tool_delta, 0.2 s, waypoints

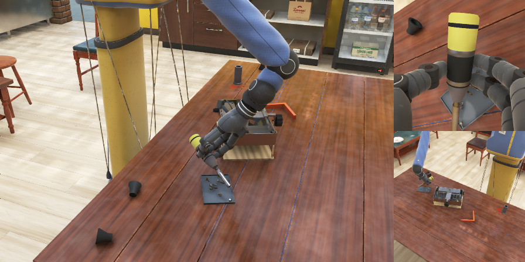R 37 640 1018, -57 82 6, 61 38 70, 31, tips 0 -27 176, 15 27 178, -15 26 178. Base. Camera 757, 0 48 87, 100 -1 0

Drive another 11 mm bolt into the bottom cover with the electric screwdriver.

R500482500488497485485t500520493i500482494m500484495 B500500500
